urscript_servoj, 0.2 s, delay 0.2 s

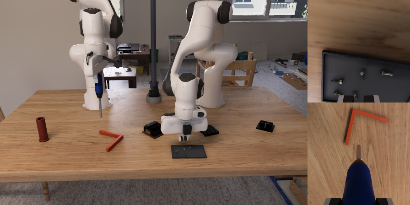R joints 10 -20 4 144 2 56 -68, 470 -260 306, 0 0 -100, 99 -17 0, 35. L joints 27 30 -2 121 3 29 32, 578 111 60, 0 -1 -100, -14 99 -1, 10. Camera 1541 -49 631, -92 3 -38, 3 100 0
servoj([0.1665, -0.3531, 0.0710, 2.5155, 0.0272, 0.9739, -1.1812]) # right
rq_move(145) # right
servoj([0.4797, 0.5286, -0.0303, 2.1160, 0.0490, 0.4988, 0.5577]) # left
rq_move(224) # left

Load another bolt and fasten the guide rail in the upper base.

servoj([0.1665, -0.3543, 0.0708, 2.5141, 0.0275, 0.9762, -1.1814]) # right
rq_move(255) # right
servoj([0.4948, 0.5862, -0.0598, 2.0905, 0.0675, 0.4642, 0.6508]) # left
